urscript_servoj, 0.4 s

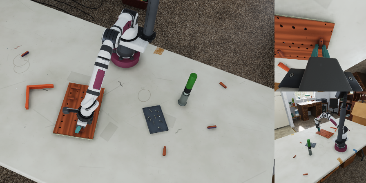R joints -5 62 64 -35 62 -106, 539 -12 32, 8 -25 -96, 96 28 0, 13. Camera 1062 356 1255, -56 -13 -82, -37 92 11
servoj([-0.0932, 1.0758, 1.1202, -0.6180, 1.0760, -1.8512])
rq_move(212)

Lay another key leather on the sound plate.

servoj([-0.0936, 1.0805, 1.1210, -0.6172, 1.0689, -1.8467])
rq_move(254)
